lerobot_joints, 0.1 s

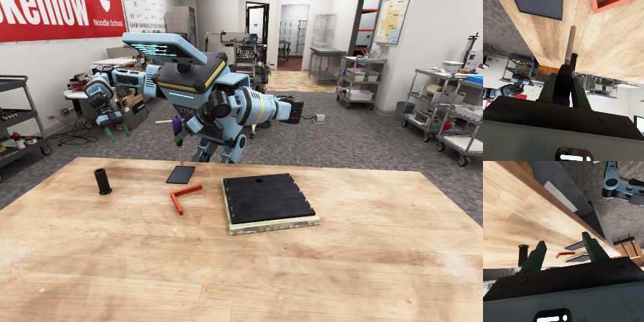R joints -40 117 62 121 -60 47 131, 438 -180 114, 0 62 -79, -100 0 0, 70. L joints 112 84 -68 118 -58 58 143, 472 290 236, 32 -70 -64, 91 42 0, 30. Torso joints 339. Base. Camera 1051 961 594, -73 -49 -47, -56 83 1
{"right_j1.pos": -39.7, "right_j2.pos": 116.6, "right_j3.pos": 61.8, "right_j4.pos": 121.1, "right_j5.pos": -60.2, "right_j6.pos": 46.8, "right_j7.pos": 131.3, "right_grip.pos": 63, "left_j1.pos": 111.6, "left_j2.pos": 84.1, "left_j3.pos": -68.2, "left_j4.pos": 118.1, "left_j5.pos": -57.8, "left_j6.pos": 58.3, "left_j7.pos": 143.4, "left_grip.pos": 27, "t1.pos": 338.6, "forward.pos": 0.0, "left.pos": 0.0, "turn_left.pos": 0.0}

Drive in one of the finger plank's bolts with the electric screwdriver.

{"right_j1.pos": -39.7, "right_j2.pos": 116.6, "right_j3.pos": 61.8, "right_j4.pos": 121.1, "right_j5.pos": -60.3, "right_j6.pos": 46.8, "right_j7.pos": 131.4, "right_grip.pos": 63, "left_j1.pos": 108.4, "left_j2.pos": 93.9, "left_j3.pos": -68.8, "left_j4.pos": 120.3, "left_j5.pos": -52.3, "left_j6.pos": 57.2, "left_j7.pos": 134.9, "left_grip.pos": 0, "t1.pos": 338.6, "forward.pos": -0.2, "left.pos": 0.2, "turn_left.pos": 0.0}
